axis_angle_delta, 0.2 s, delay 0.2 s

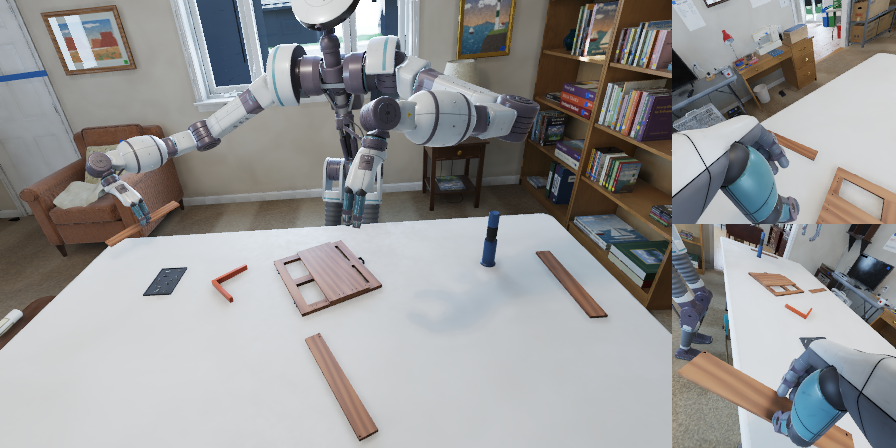R 453 -744 114, -16 -3 -99, 43 90 -10, 24, tips 21 39 152, 30 81 153, 6 86 154. L 664 203 309, -12 -21 -97, -99 -7 14, 45, tips 21 -25 153, 30 -91 155, 6 -91 154. Base. Camera 1489 433 760, -83 -28 -49, -28 96 -9

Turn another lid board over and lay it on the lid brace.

right position: 2.9 9.5 1.6; rotation: 0.03 0.63 -0.78 17.2; gripper: 0.9; thumb: 0.3 2.5 -0.9; index: -0.1 -1.5 -0.5; middle: 0.0 -1.0 -0.3
left position: 0.2 -2.7 -1.6; rotation: -0.82 0.42 0.38 17.3; gripper: 4.6; thumb: 0.0 0.1 0.0; index: 0.0 0.0 0.0; middle: 0.0 0.0 0.0
base: 0.0 0.0 0.0
